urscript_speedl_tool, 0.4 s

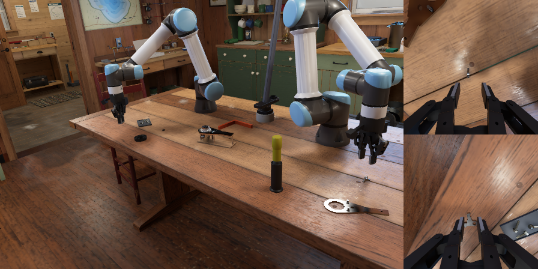R -494 555 1655, 0 100 0, 22 1 97, 24. L 541 537 998, 0 100 0, -32 0 95, 40. Camera 641, -3 38 92, 100 8 0

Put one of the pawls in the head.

speedl(in_tool([-0.182, -0.092, -0.061, -0.01, 0.00, -1.03]), a=5) # right
rq_move(191) # right
speedl(in_tool([0.000, 0.000, 0.000, 0.00, 0.00, 0.00]), a=5) # left
rq_move(134) # left
